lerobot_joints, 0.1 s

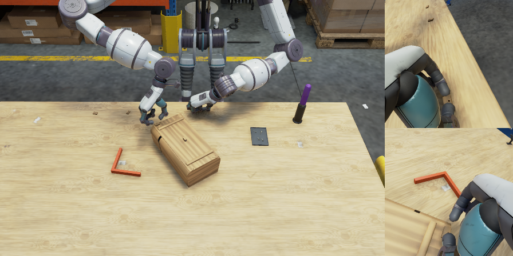R joints 82 50 -106 117 39 -86 142, 582 -224 132, 10 20 -98, 50 -86 -12, 13, tips 24 34 133, 26 82 135, 9 55 93. L joints 26 31 -52 107 62 -69 -32, 389 -25 5, -21 1 -98, -9 100 3, 6, tips 25 -38 133, 27 -75 135, 8 -55 81. Torso joints 566. Base. Camera 1673 -76 1260, -68 1 -73, 1 100 1
{"right_j1.pos": 81.9, "right_j2.pos": 50.3, "right_j3.pos": -105.9, "right_j4.pos": 116.7, "right_j5.pos": 39.4, "right_j6.pos": -85.6, "right_j7.pos": 141.7, "right_grip.pos": 11, "right_thumb_x.pos": 24.3, "right_thumb_y.pos": 34.5, "right_thumb_z.pos": 133.1, "right_index_x.pos": 25.8, "right_index_y.pos": 81.6, "right_index_z.pos": 134.8, "right_middle_x.pos": 8.9, "right_middle_y.pos": 54.8, "right_middle_z.pos": 92.6, "left_j1.pos": 26.2, "left_j2.pos": 30.9, "left_j3.pos": -52.0, "left_j4.pos": 107.4, "left_j5.pos": 61.9, "left_j6.pos": -69.2, "left_j7.pos": -31.8, "left_grip.pos": 5, "left_thumb_x.pos": 24.8, "left_thumb_y.pos": -38.2, "left_thumb_z.pos": 133.1, "left_index_x.pos": 27.0, "left_index_y.pos": -74.7, "left_index_z.pos": 135.2, "left_middle_x.pos": 8.4, "left_middle_y.pos": -55.2, "left_middle_z.pos": 80.8, "t1.pos": 566.0, "forward.pos": 0.0, "left.pos": 0.0, "turn_left.pos": 0.0}

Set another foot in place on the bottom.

{"right_j1.pos": 83.9, "right_j2.pos": 50.8, "right_j3.pos": -105.2, "right_j4.pos": 115.6, "right_j5.pos": 45.2, "right_j6.pos": -83.9, "right_j7.pos": 133.4, "right_grip.pos": 8, "right_thumb_x.pos": 24.2, "right_thumb_y.pos": 37.0, "right_thumb_z.pos": 132.1, "right_index_x.pos": 25.7, "right_index_y.pos": 79.5, "right_index_z.pos": 133.9, "right_middle_x.pos": 8.9, "right_middle_y.pos": 54.7, "right_middle_z.pos": 88.7, "left_j1.pos": 26.4, "left_j2.pos": 31.3, "left_j3.pos": -51.3, "left_j4.pos": 109.6, "left_j5.pos": 61.4, "left_j6.pos": -70.0, "left_j7.pos": -28.7, "left_grip.pos": 0, "left_thumb_x.pos": 25.1, "left_thumb_y.pos": -41.2, "left_thumb_z.pos": 131.9, "left_index_x.pos": 27.6, "left_index_y.pos": -71.3, "left_index_z.pos": 133.8, "left_middle_x.pos": 8.4, "left_middle_y.pos": -55.2, "left_middle_z.pos": 80.7, "t1.pos": 566.1, "forward.pos": -0.1, "left.pos": 0.0, "turn_left.pos": 0.0}
